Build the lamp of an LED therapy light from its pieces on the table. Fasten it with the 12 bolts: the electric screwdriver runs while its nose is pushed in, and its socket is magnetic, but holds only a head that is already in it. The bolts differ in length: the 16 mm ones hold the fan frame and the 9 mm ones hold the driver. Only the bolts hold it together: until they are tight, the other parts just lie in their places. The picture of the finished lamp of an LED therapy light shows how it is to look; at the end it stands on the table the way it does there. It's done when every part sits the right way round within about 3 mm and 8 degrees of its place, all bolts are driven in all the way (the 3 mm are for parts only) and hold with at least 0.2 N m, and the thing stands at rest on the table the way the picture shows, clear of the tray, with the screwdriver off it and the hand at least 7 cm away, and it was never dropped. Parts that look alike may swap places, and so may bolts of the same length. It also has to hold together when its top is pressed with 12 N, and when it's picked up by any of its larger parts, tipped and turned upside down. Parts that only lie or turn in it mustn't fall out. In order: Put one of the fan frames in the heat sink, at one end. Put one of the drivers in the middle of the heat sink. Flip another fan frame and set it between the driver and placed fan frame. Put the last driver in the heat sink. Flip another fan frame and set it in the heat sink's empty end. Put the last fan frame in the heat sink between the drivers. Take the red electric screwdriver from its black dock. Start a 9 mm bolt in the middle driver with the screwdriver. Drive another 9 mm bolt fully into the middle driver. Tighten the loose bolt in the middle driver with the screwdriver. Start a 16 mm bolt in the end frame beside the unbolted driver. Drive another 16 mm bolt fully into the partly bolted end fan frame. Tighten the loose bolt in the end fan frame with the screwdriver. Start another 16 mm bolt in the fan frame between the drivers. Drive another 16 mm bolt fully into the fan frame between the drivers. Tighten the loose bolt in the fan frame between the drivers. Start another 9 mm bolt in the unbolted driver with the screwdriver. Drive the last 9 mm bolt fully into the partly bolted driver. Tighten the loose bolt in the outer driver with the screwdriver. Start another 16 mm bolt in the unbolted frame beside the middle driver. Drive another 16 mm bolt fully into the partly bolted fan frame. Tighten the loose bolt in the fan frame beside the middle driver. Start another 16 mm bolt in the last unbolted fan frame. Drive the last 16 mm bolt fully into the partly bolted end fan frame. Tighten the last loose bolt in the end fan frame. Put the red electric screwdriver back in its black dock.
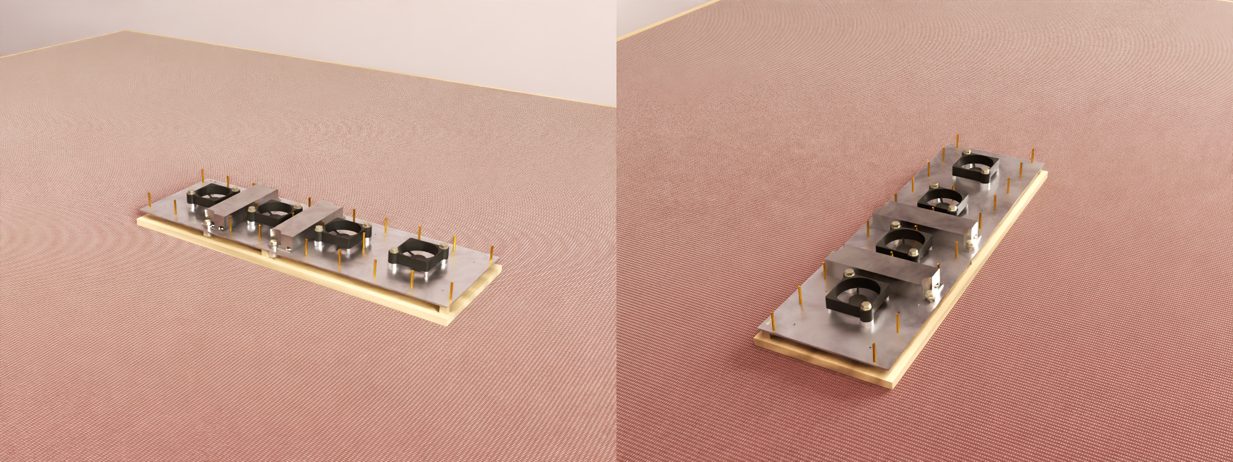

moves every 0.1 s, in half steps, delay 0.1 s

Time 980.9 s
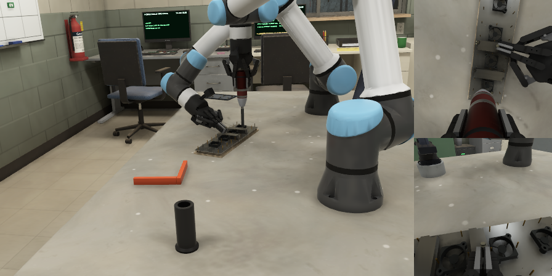C518 R508605599566549443435500424002 L526570615500600501407500536037

L500508500
hold
hold
hold
L500508498
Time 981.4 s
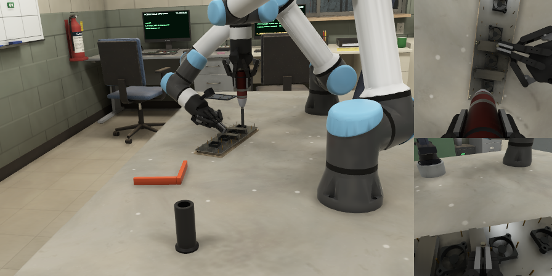C518 R508605599566549443435500424002 L526570615500600500407500536037

hold
hold
hold
hold
hold
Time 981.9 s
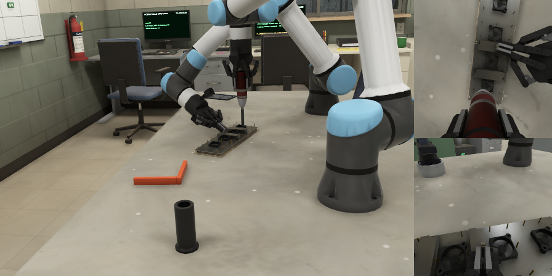C518 R508605599566549443435500424002 L526570615500600501407500536037

hold
L500508500
hold
hold
hold
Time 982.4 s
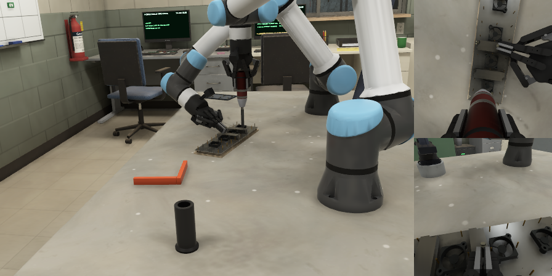C518 R508605599566549443435500424002 L526570615500600500407500536037

L500508498
hold
hold
hold
hold
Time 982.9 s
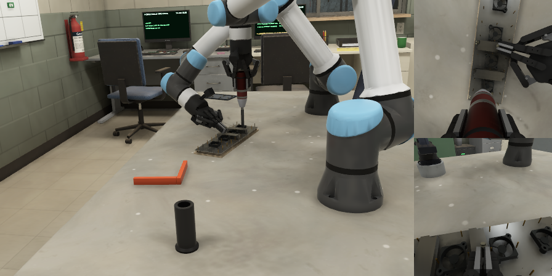C518 R508605599566549443435500424002 L526571615500600501407500536037

hold
L500508500
hold
hold
hold
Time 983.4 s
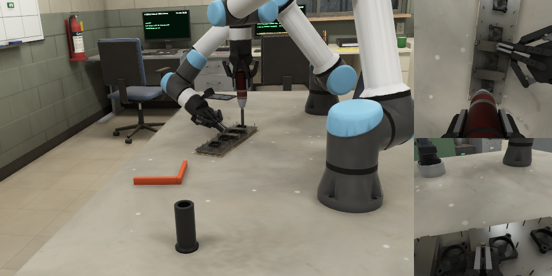C518 R508605599566549443435500424002 L526571615500600501407500536037

hold
hold
L500508498
hold
hold
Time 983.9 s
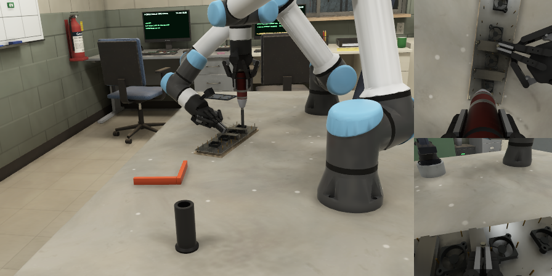C518 R508605599566549443435500424002 L526571615500600501407500535037

hold
hold
hold
hold
hold
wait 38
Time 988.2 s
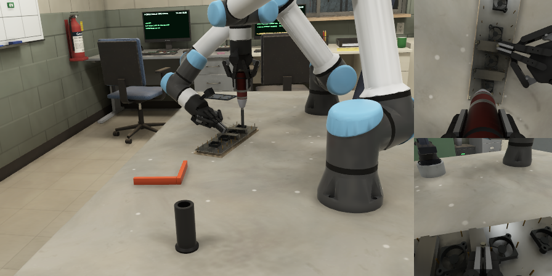C518 R508605599566549443435500424002 L526571615500600501407500536037

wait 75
L500506500
L500502498
L500496498
L500484496
L500474498
L500462498
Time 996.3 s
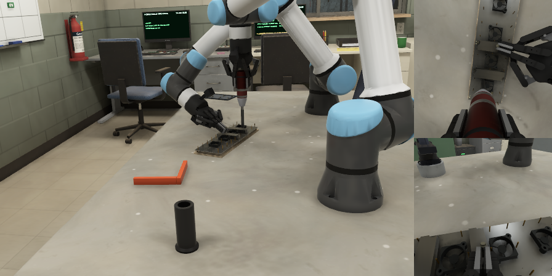C518 R508605599566549443435500424002 L526570615500600501407500536037

L500464500
L500474500
L500482502
L500490502
L500494502
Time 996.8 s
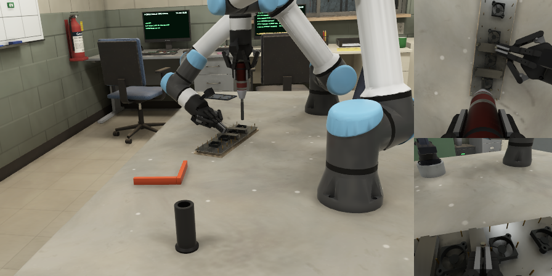C518 R508605599566549443435500424002 L526562615500600500407500536037

R502498500 L500496500
R502490500
R500476500
R498468502500502500500 L498496500
R496470504498502498500 L496494500
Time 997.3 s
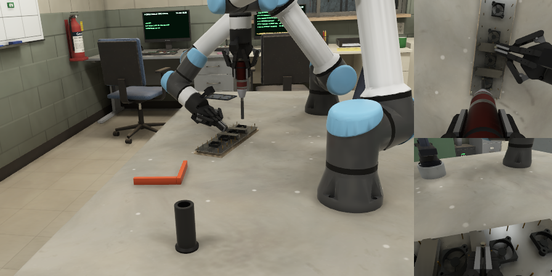C518 R508602599566550443435500424002 L526562615500600500407500536037

R492476508494506494500 L488488500
R484482514490510492500 L474478499
R479484523486514488500 L460466493
R475482527480516485500 L446454490
R473478529477518481500 L434446488
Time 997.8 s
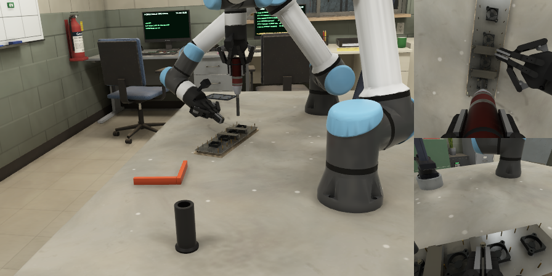C518 R505596603564542435429499429002 L521557614500600501407500536037

R473480529477518481500 L428444486
R473482529479516481500 L430448486
R477484525481512483500 L440456490
R481486519484508486500 L452464493
R486492514488506488500 L466472497
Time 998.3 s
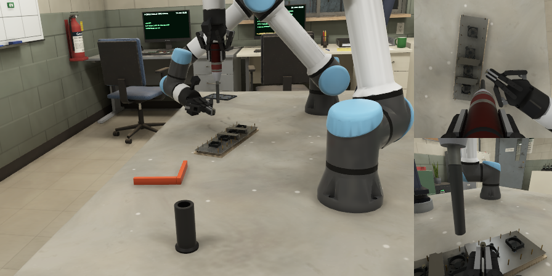C518 R498591610557519420419499441002 L503544611500600501407500536037

R490498508492504492500 L478480497
R496500504 L488490498
R498498502498500498500 L494494500
hold
hold
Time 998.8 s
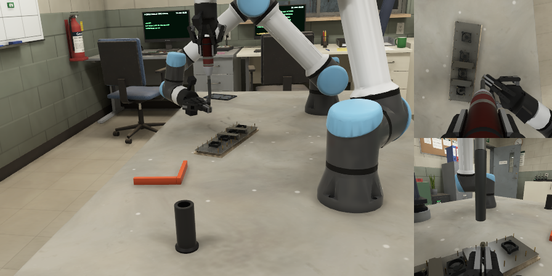C518 R495590612556510418417500444002 L498540610500600500407500536037

hold
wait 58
L500498500
L498510500
L498522500
L498526500
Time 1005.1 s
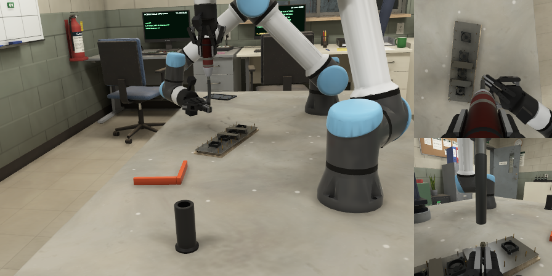C518 R495590612556510418417500444002 L497542610500600500407500536037

L498518500
L500514498
L500508498
L500502500
L500500500
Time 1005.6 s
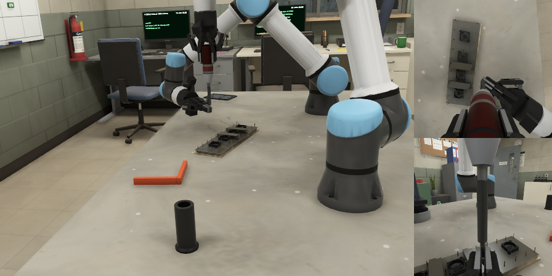C518 R495590612556510418417500444002 L497546610500600500407500536037

L500502500
L500504500
L500506500
L500506500
L500510500
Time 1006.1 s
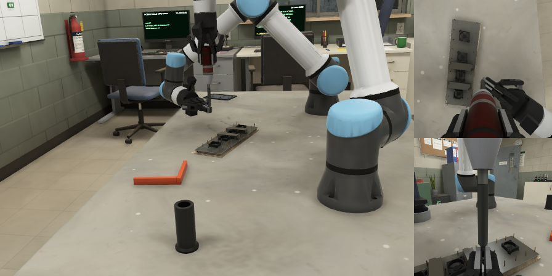C518 R495590612556510418417500444002 L497547610500600500407500536037

L500510500
L500508500
L500508500
hold
hold
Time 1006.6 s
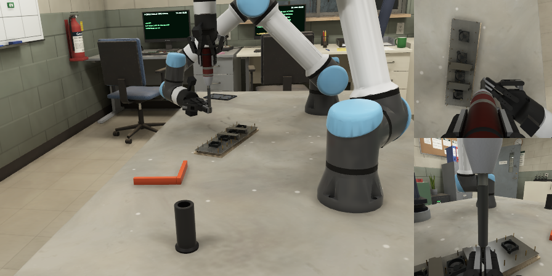C518 R495590612556510418417500444002 L497549610500600500407500536037

L500500500
L500496500
L500496500
L500496500
hold
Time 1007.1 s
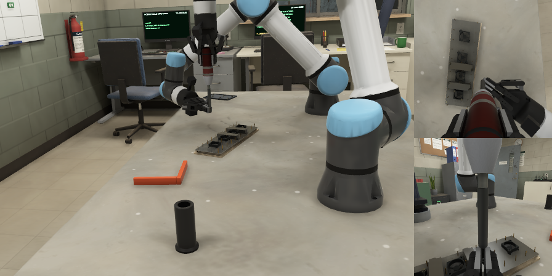C518 R495590612556510418417500444002 L497548610500600500407500536037

hold
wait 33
R500500500500500500506
hold
hold
hold
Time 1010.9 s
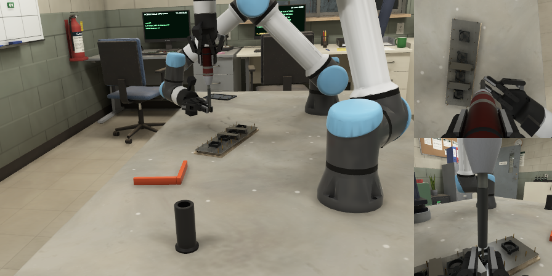C518 R495590612556510418417500444012 L497548610500600500407500536037

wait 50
R500500502 L500496500
R496500506 L500494500
R490498514 L500490500
R483496525 L500486498
R483496533500500502500 L506488496
R487496536500498506500 L514498494
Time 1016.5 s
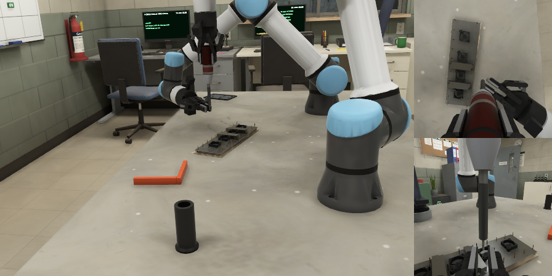C518 R493590615556510418417500444012 L497546610500600501407500536037

R495496548500498514500 L530516489
R500494564501496526500 L543530479
R502494580503494536500 L557538472
R503494590503492542500 L563542470
R507494600503490544500 L559540472
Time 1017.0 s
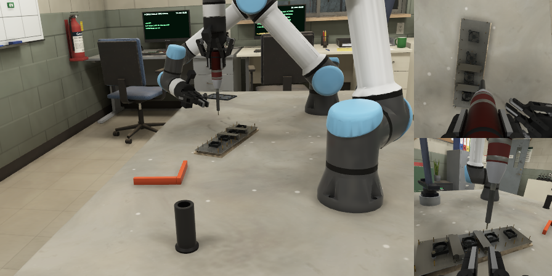C518 R492588634555523419421482441012 L508553605500600501407500536037

R511496604505488544497 L549532475
R509496606505486546500 L535524481
R505496604505484546500 L520518489
R503496602507480544500 L508514496
R503496604507480542500 L502514500
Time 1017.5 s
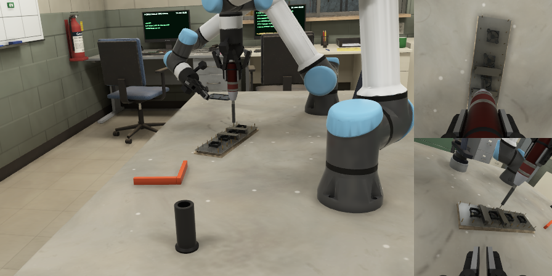C518 R493587659549545425439457434008 L518561600500600501407500536037

R505500606507478542500 L500514500
R507504604507476540500 L498510500
R507508604509474540500 L498504500
R505512606511474540500
R505512602511472538500
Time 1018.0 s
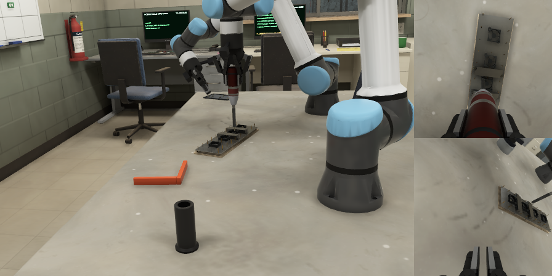C518 R495588690541568439478443421008 L518564600500600501407500536037

R505510600511470538500
R503512602511470536500
R505514604513470534500
R505518604515468534500
R505520600515466532500
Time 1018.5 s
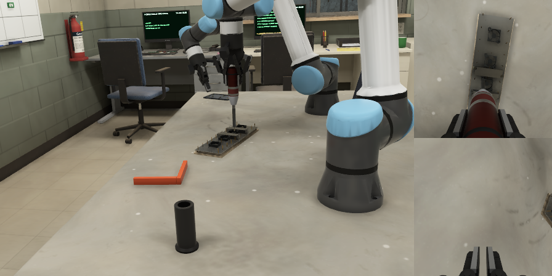C518 R496592718529585456518450416008 L518564600500600501407500536037

R505522602517466530500
R507522606519464529500
R509524608519464527500
R509528608519464525500
R507530602521464523500
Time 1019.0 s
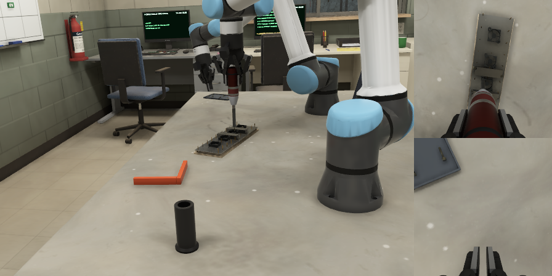C518 R498598747516596475556471422008 L518564600500600501407500536037

R503526598521464523500
R501522590519466519500
R500518580518472515500
R500514562516478512500
R501512542512484508500
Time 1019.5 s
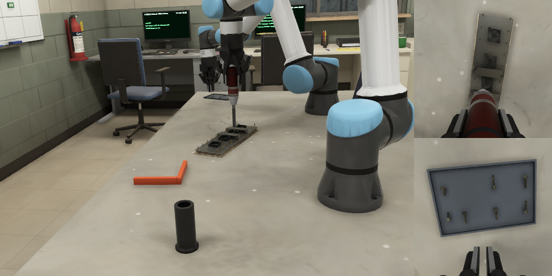C518 R499603770504600492578492438008 L518564600500600501407500536037

R501508526508490506500
R500506512
R498502504502498502500
hold
hold
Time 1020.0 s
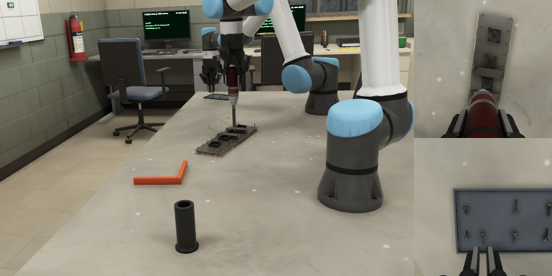C518 R499605776500600498584499445008 L518564600500600500407500536037

R500500498
hold
R500500500
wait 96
R500502500 L500500500
R502508500 L500502500
R502518500 L500504500
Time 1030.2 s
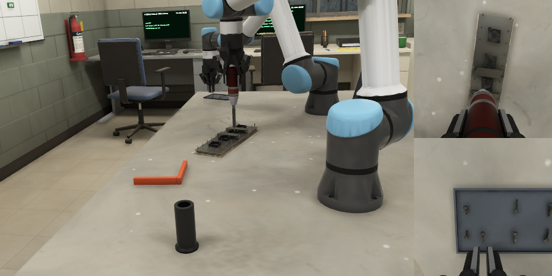C518 R499606776499600499584500445008 L518565600500600500407500536037

R500524500 L500504500
R500524500
R500520500 L500500500
R500514500 L500502500
R500508500
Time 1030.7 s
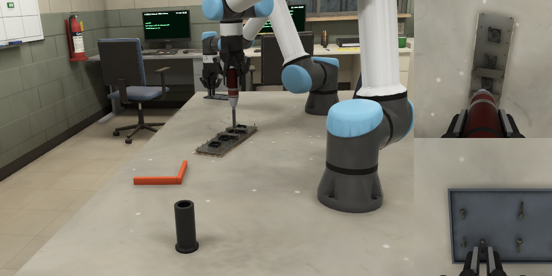C518 R499611776500600498584500445008 L518566600500600500407500536037

R500504500 L500500500
R500504500
hold
R500502500 L500498500
hold
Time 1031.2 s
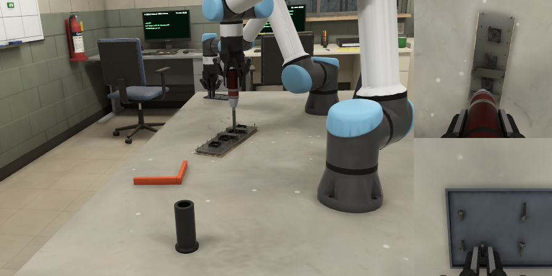C518 R499612776499600499584500445008 L518566600500600500407500536037

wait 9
R500502500500500500497
L500500500
L500502500
L500504500
L500504500
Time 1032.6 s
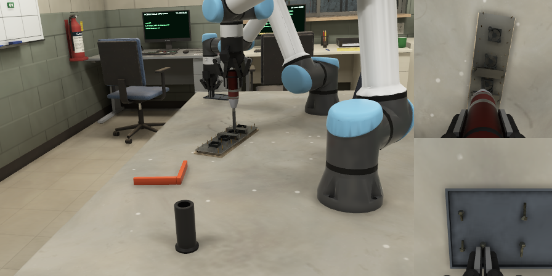C518 R499612776500600499584500445002 L518567600500600500407500536037

L502504500
L500504500
hold
L498500498
hold
